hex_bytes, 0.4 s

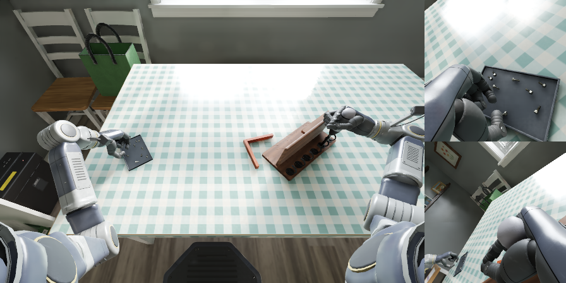R 373 419 400, -98 4 -20, -20 -2 98, 0, tips 15 22 124, 21 27 114, 7 42 76, -10 38 74, -22 37 73. L -339 575 380, 15 98 -10, -21 -7 -97, 4, tips 17 -33 107, 18 -60 108, 7 -43 74, -10 -40 66, -21 -39 60. Base. Head 0 53. Camera 597, 0 80 60, 100 0 0

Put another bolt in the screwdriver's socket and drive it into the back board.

800800800800800800FFF8008008008008008008008008008008008008008008009357D476E7967BDDA1F677FF7F47FA800800800800800800800800800800800800800800800800800
